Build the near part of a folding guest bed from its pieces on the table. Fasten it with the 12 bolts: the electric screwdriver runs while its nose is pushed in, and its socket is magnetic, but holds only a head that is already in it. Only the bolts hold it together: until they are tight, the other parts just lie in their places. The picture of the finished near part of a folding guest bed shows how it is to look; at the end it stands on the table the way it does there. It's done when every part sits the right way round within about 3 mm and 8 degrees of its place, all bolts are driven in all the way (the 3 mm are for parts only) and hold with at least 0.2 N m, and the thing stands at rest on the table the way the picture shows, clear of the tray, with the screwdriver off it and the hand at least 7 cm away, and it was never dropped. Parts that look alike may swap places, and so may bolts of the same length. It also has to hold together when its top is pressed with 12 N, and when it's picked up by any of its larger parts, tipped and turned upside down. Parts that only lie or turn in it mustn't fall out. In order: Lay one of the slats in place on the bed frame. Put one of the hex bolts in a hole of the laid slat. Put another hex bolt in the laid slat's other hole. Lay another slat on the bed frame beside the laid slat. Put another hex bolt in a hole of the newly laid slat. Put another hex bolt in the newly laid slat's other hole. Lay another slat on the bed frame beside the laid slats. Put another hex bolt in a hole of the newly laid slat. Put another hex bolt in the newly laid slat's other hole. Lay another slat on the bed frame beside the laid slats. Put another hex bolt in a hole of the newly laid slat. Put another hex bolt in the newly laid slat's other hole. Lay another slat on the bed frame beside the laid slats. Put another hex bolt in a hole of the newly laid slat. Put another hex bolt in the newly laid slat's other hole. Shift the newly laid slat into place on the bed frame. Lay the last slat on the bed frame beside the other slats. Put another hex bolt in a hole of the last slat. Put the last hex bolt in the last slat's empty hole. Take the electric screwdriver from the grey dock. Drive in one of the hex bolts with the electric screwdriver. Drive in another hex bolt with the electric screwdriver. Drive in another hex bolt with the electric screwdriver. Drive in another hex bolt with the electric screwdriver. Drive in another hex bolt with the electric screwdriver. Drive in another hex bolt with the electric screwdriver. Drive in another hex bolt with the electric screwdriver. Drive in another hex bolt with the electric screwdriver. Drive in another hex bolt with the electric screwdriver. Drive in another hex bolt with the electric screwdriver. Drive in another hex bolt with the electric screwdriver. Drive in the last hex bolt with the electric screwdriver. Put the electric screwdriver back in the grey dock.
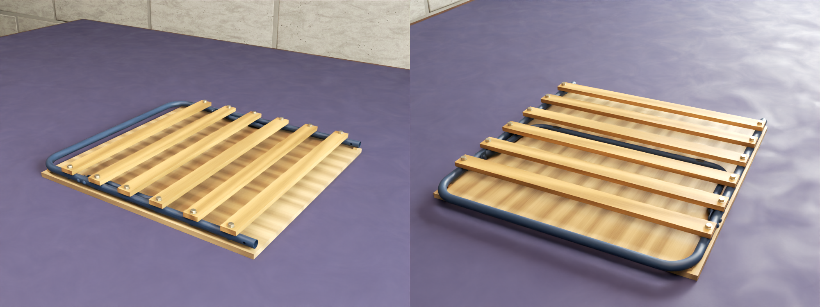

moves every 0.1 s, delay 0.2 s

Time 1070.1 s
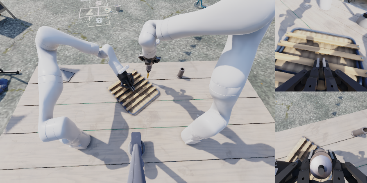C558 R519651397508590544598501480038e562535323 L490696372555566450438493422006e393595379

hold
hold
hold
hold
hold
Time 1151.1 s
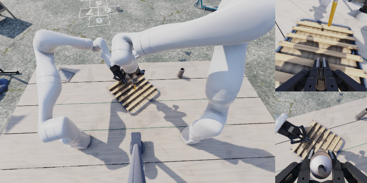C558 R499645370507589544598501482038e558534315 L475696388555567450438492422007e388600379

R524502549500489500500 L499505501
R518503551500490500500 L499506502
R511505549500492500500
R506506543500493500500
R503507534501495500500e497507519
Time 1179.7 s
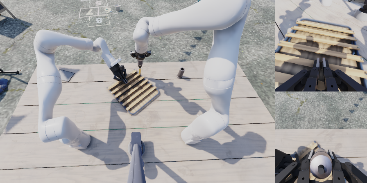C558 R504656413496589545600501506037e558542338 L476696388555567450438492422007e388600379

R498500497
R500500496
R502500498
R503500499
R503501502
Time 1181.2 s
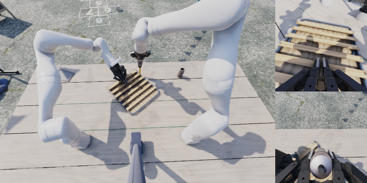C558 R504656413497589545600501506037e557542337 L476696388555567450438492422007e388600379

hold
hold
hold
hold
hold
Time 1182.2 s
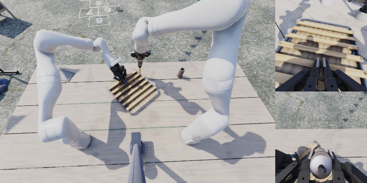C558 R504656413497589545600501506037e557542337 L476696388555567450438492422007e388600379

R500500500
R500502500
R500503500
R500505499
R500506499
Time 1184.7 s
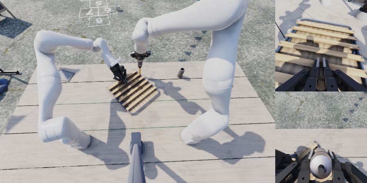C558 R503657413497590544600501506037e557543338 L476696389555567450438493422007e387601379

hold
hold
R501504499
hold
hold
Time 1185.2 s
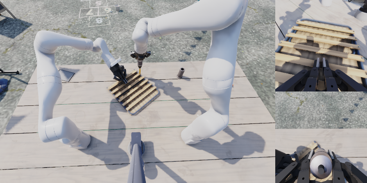C558 R503657413497590544600501506037e556543338 L476696389556566450438493422007e387601379

R500504500
hold
hold
R500504500
hold
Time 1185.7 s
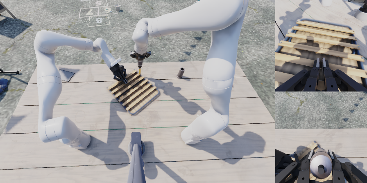C558 R504658413497589545600501506037e557543338 L476696389556566450438493422007e387601379

hold
hold
hold
hold
R501505500
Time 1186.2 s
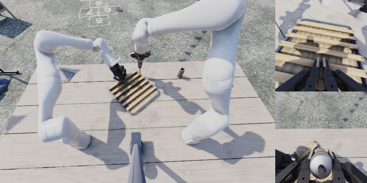C558 R503658413497590544600501506037e556543338 L476696389556566450438493422007e387601379

hold
hold
hold
hold
hold
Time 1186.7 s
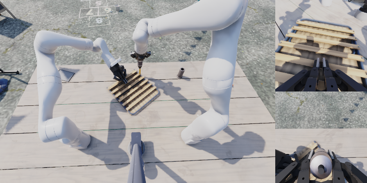C558 R504658413496590544600501506037e557543338 L476696389556566450438493422007e387601379

hold
hold
hold
hold
hold
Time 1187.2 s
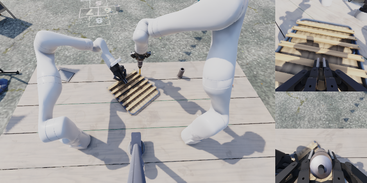C558 R504658413496590544600501506037e557543338 L476696389556566450438493422007e387601379

hold
hold
hold
hold
hold
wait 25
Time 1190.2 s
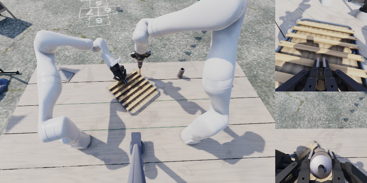C558 R504658413496590544600501506037e557543338 L476696389556566450438493422007e387601379

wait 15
R500503499
R500500499
R500497499
R501495500
R500491499 L499505499
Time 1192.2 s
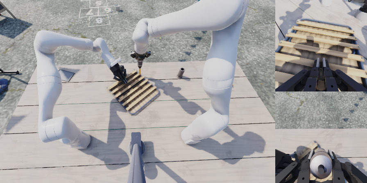C558 R504657413496589545600501506037e557542338 L476696389556566450438493422007e387601379

R500485498 L500502499
R499479491499501500500 L499500499
R498480477500503500500 L497498501
R496481464500505500500 L493496506
R492482453500506500500 L488495513
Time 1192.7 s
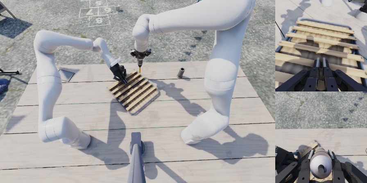C558 R504651409497590544600501504037e559540333 L475696388555567450438492422007e387600379

R489487449500508499500 L485497517
R483491448500508499500 L485501516
R477493451500507499500 L489503513
R471495455500507500500 L494503507
R463497460500506500500 L498503503
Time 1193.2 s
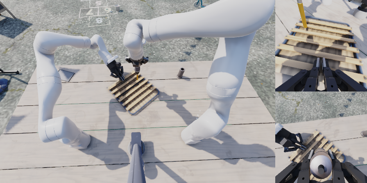C558 R496645384503589545600501491037e556536320 L468695396555567450438493422007e386602379

R456499468500505500500 L499503501
R451501476500504500500 L499505500
R447501484500504500500 L500505500
R447503490 L500506500
R450505495500502500500
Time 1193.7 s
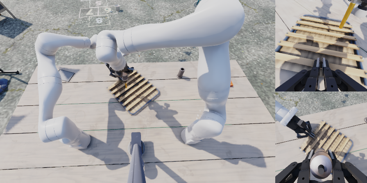C558 R473645368507590544598501482037e539542320 L468696397555567450438493422006e386604380

R456507498
R465508501
R476508502
R487508501
R495507501
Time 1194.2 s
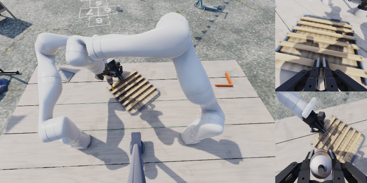C558 R453648367508590544598501480037e521554323 L468696397555567450438493422006e386604380

hold
hold
hold
hold
hold
hold
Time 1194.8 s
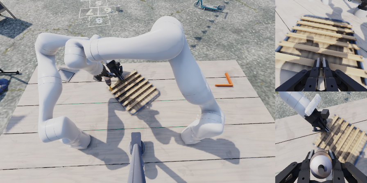C558 R452651367508590544598501480037e519554324 L468696397555566450438493422006e386604380

hold
hold
hold
hold
hold
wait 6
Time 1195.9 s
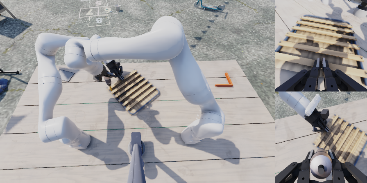C558 R452650367508590544598501480037e519554324 L468696397555566450438493422006e386604380

hold
hold
hold
hold
hold
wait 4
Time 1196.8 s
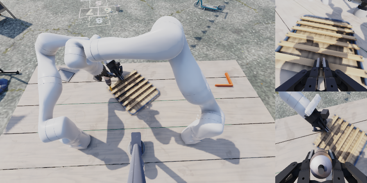C558 R452650367508590544598501480037e519554324 L468696397555566450438493422006e386604380

hold
hold
hold
hold
hold
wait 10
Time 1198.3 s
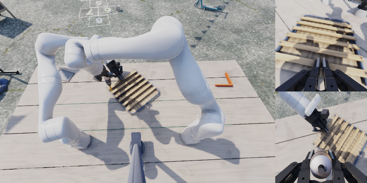C558 R452650367508590544598501480037e519554324 L468696397555566450438493422006e386604380

hold
hold
hold
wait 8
R499502499
R498507498
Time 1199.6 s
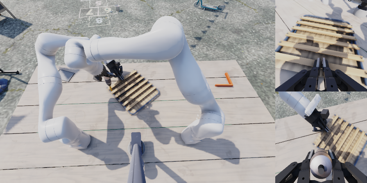C558 R452650367508590544598501480037e519554324 L468696397555566450438493422006e386604380

R498510498
R498508499
R499504500
R500503500
R501502501
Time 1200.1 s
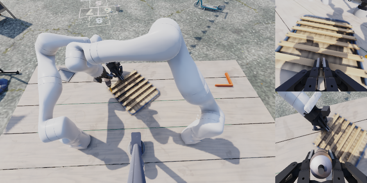C558 R451654367508589544598501480037e518556324 L468696397555566450438493422006e386604380

R501502501
R500501501
R499501501
R499500501
R499501501
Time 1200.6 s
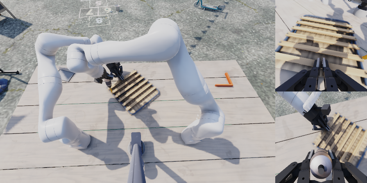C558 R451656367508589544598501480037e518556324 L468696397555566450438493422006e386604380

R499502501
R499503501
R500504500
R501504499
hold
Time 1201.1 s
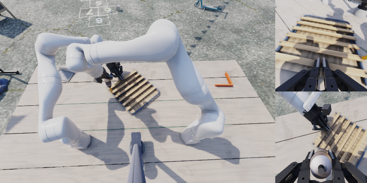C558 R451656368508590543598500480037e517557325 L468696397555566450438493422006e386604380

hold
R501501499
R501499499
R501498499
R501499499
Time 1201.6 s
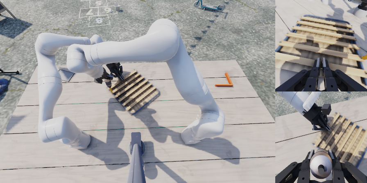C558 R451656367508589544598501480037e518556324 L468696397555566450438493422006e386604380

hold
R501498498
R501499500
hold
R500499502
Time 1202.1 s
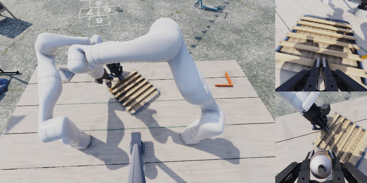C558 R452656367508589544598501480037e518556324 L468696397555566450438493422006e386604380

R499500502
R498500500
R499500498
R500500497
R502500498
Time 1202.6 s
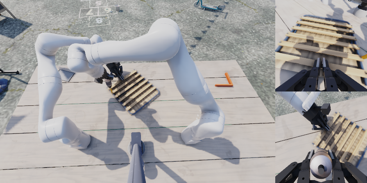C558 R451656367508590543598501480037e518556324 L468696397555566450438493422006e386604380

R502500500
R502500502
R500500502
R498500502
R497500500
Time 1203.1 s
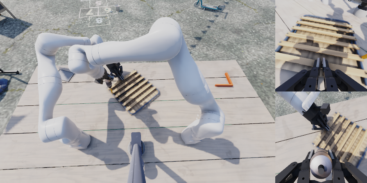C558 R452656367507590544598502481037e519555324 L468696397555566450438493422006e386604380

R498500497 L499506499
R500500496
R503500497
R502500500
R500500501
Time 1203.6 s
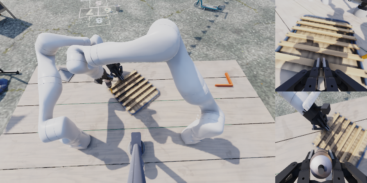C558 R452656366508589545598501481037e518556323 L468696397555566450438493422006e386604380

R499500501
hold
R500500500
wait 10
R500501500
R500502500
